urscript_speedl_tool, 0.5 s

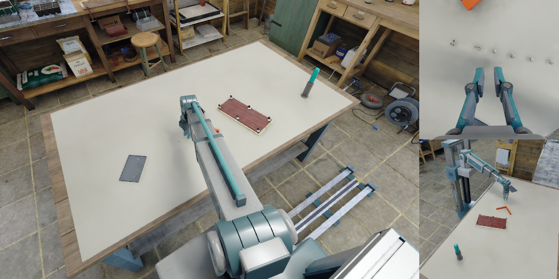R -118 855 689, -10 99 0, 71 7 -70, 17. Base. Camera 902, 0 79 61, 100 0 0

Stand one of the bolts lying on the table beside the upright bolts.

speedl(in_tool([-0.054, -0.024, 0.007, 0.21, -0.43, 0.95]), a=5)
rq_move(213)
set_base([0.000, 0.000, 0.000])
